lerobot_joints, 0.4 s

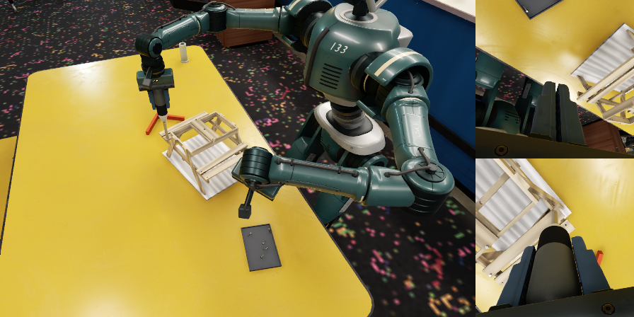R joints 90 31 -88 67 89 -92 -44, 581 -216 257, 0 0 -100, 98 -18 0, 36. L joints 87 60 -89 97 117 -86 71, 425 237 255, -24 -42 -88, 60 -77 20, 2. Torso joints 437. Base. Camera 667 712 885, -26 -66 -70, -93 37 0
{"right_j1.pos": 90.2, "right_j2.pos": 31.4, "right_j3.pos": -87.9, "right_j4.pos": 66.9, "right_j5.pos": 89.2, "right_j6.pos": -92.0, "right_j7.pos": -44.3, "right_grip.pos": 32, "left_j1.pos": 86.7, "left_j2.pos": 59.8, "left_j3.pos": -88.5, "left_j4.pos": 96.6, "left_j5.pos": 117.1, "left_j6.pos": -85.8, "left_j7.pos": 70.6, "left_grip.pos": 1, "t1.pos": 437.4, "forward.pos": 0.0, "left.pos": 0.0, "turn_left.pos": 0.0}

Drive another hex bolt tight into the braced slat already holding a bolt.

{"right_j1.pos": 89.2, "right_j2.pos": 31.4, "right_j3.pos": -88.1, "right_j4.pos": 66.9, "right_j5.pos": 88.9, "right_j6.pos": -90.9, "right_j7.pos": -44.2, "right_grip.pos": 0, "left_j1.pos": 89.8, "left_j2.pos": 59.3, "left_j3.pos": -88.0, "left_j4.pos": 91.4, "left_j5.pos": 124.7, "left_j6.pos": -90.7, "left_j7.pos": 89.0, "left_grip.pos": 0, "t1.pos": 443.1, "forward.pos": 0.0, "left.pos": -0.1, "turn_left.pos": 0.0}
